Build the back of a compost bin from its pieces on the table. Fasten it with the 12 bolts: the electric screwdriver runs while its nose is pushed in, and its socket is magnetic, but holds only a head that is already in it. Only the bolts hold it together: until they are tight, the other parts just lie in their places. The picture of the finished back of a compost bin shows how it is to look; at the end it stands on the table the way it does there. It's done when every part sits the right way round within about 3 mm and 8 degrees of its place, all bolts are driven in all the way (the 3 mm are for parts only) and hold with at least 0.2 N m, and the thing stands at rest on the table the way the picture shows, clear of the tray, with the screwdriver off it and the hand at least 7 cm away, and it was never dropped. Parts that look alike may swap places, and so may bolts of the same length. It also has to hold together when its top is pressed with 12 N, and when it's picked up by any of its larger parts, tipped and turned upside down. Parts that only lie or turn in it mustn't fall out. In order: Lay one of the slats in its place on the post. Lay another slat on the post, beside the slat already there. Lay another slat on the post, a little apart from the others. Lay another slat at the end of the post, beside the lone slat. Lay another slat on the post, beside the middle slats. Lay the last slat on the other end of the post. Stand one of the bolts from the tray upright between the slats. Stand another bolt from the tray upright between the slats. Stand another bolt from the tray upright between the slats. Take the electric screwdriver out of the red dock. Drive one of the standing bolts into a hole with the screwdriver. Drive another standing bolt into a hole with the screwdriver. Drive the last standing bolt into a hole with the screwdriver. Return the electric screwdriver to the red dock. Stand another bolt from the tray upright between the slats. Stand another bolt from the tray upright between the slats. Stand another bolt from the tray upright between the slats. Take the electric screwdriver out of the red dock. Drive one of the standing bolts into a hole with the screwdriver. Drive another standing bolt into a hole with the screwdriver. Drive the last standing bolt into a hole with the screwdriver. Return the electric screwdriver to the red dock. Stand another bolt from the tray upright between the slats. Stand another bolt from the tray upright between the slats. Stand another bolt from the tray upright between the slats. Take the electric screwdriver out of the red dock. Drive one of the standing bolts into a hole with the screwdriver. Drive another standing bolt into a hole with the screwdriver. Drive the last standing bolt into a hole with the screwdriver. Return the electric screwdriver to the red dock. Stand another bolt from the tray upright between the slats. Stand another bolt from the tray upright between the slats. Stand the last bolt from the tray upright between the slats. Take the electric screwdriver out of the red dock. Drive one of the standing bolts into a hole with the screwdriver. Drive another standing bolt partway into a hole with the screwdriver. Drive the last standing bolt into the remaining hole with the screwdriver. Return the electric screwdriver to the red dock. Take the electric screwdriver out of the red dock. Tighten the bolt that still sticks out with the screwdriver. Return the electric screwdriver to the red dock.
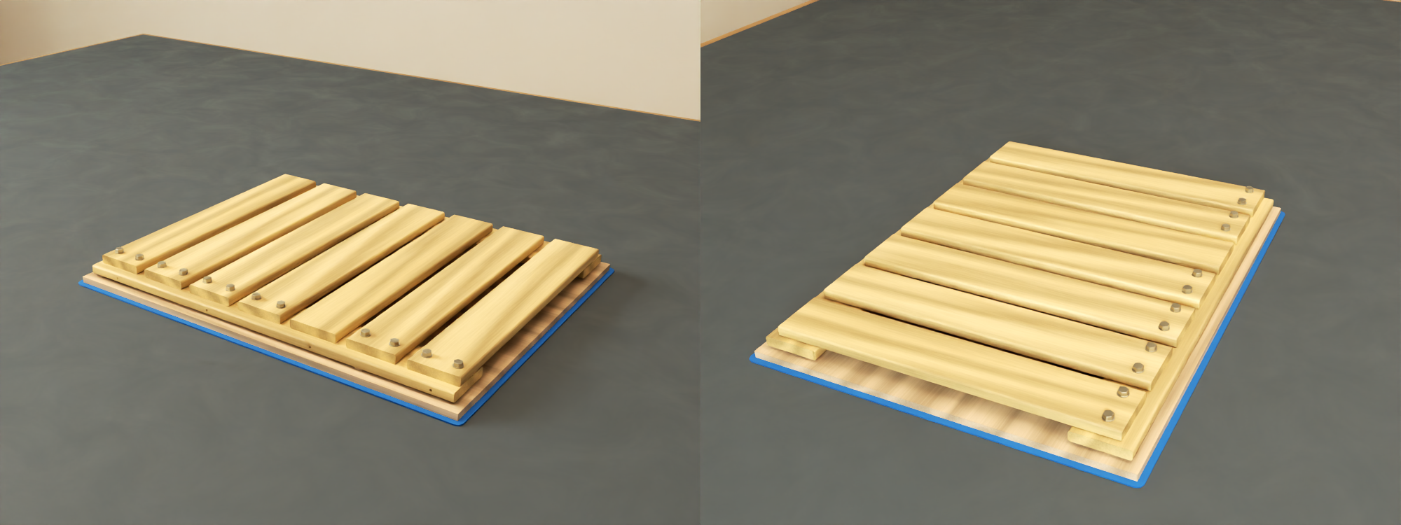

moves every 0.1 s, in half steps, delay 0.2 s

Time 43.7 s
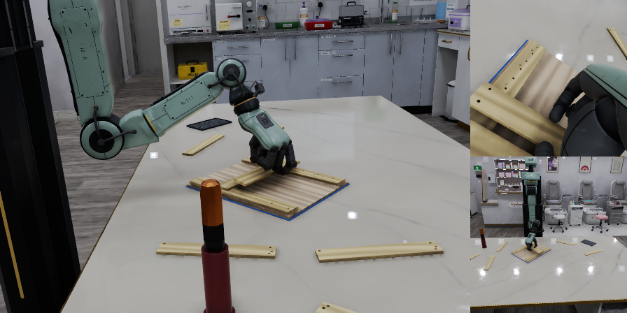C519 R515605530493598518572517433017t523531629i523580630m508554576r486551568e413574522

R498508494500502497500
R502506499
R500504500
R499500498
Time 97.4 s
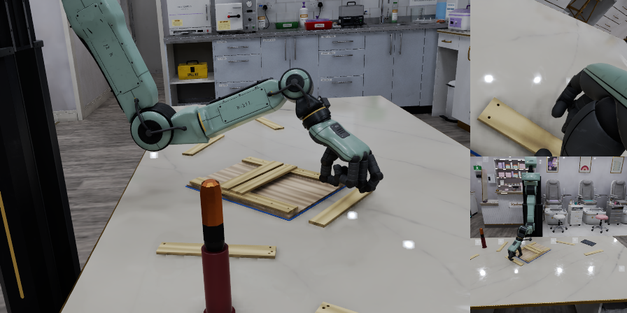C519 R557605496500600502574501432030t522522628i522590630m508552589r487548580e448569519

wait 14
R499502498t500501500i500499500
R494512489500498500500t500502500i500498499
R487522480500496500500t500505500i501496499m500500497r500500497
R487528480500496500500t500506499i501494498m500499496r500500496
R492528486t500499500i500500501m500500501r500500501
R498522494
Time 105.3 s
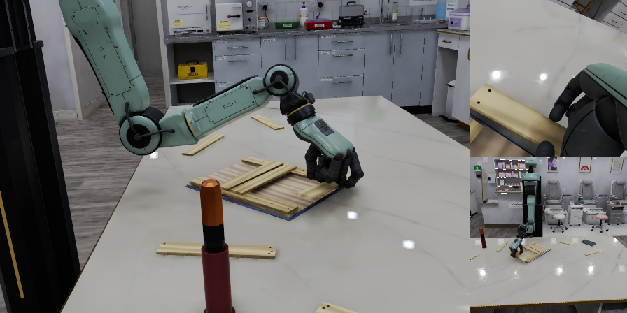C519 R544602502498600507575506434017t522531629i523581630m508554576r487552567e437572521

R434504565510502507500
R439502559510502507500
R451498548509500506500
R470502533508500504500
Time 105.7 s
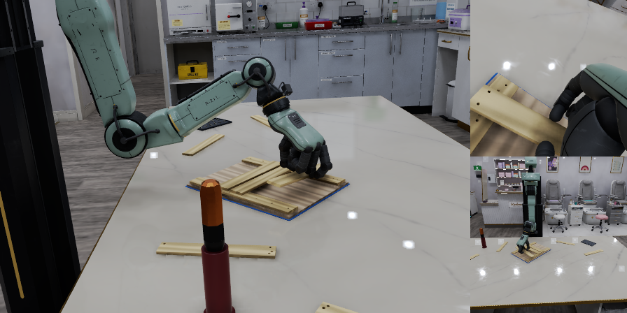C519 R530602517494599514573514433017t522531629i523581630m508554576r487552567e427574523

R487512515t501507498
R498514504
hold
R500500500
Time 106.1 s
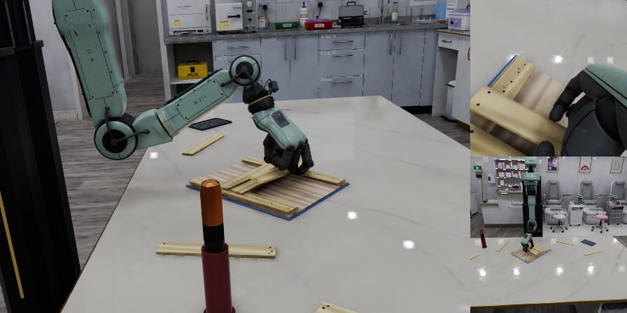C519 R524603523492598518573518434017t522531629i523581630m508554576r487552567e424575523

hold
hold
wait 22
R496504495502502496500
R491508492505502494500
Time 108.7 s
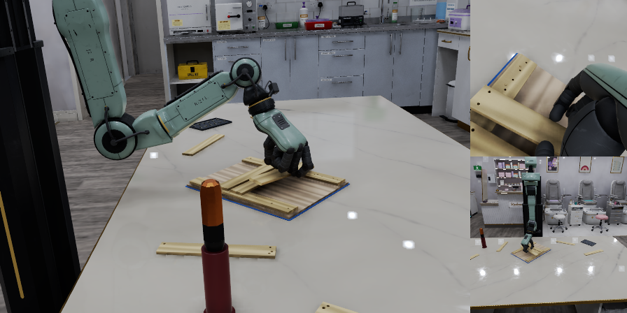C519 R524603523492598519573519434017t523531629i523581630m508554576r487552567e424575523

R490510490505502494500
R493510490505504494500
R495512494505504494500
R498512497504502495500
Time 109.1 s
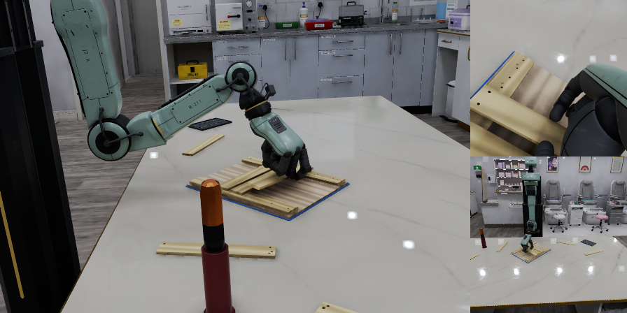C519 R523605521496597522572518433017t523531629i523581630m508554576r487552567e419575522

R499508498
hold
hold
hold
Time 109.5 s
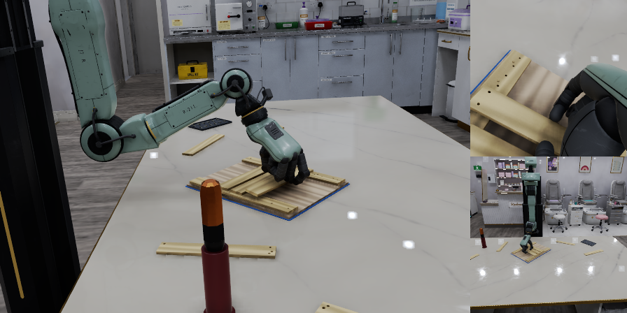C519 R522607520500597524572517433017t523531629i523581630m508554576r487552567e416575522

R499500498
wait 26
Rt500507497
hold
R500502500
R502502499503498500500
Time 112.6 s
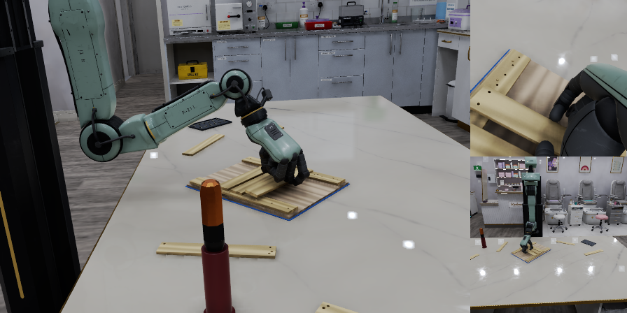C519 R522607520500597524572517433017t523532629i523582630m508554576r487552567e416575522

R502500499504498499500
R500500500504500499500
R500500500
hold
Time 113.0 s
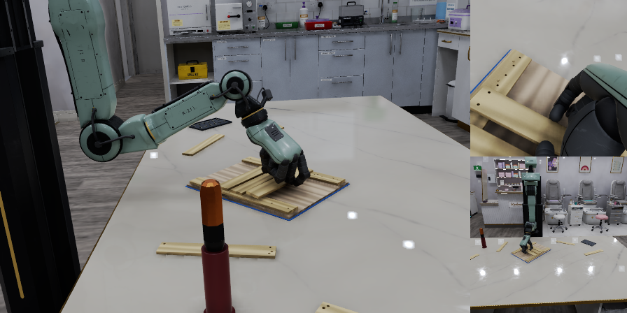C519 R522607520500596527572519433017t522532629i523582630m508554576r487552567e416575522

hold
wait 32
R500504500
R500506500e500508500
R500504500
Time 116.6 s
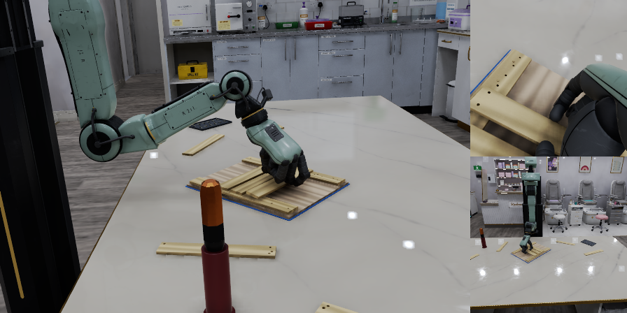C519 R523608520500596527572519433017t522532629i523582630m508554576r487552567e416575522

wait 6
Rt500505498i500496499
Rt500501500i500499500
Rt500499500i500501500
hold
